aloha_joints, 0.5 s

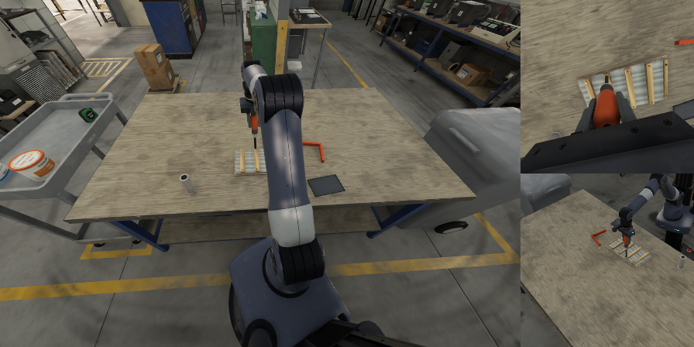R joints 13 49 48 0 84 5, 624 -133 188, -3 0 -100, -32 -95 1, 34. Torso joints 430. Base. Camera 8 122 688, 55 -25 -80, -42 -91 0
[0.230, 0.858, 0.846, -0.006, 1.464, 0.093, 0.31, 0.430, 0.000, 0.000, 0.000]

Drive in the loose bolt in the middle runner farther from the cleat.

[0.232, 0.862, 0.855, -0.004, 1.454, 0.091, 0.22, 0.430, 0.000, 0.000, 0.000]
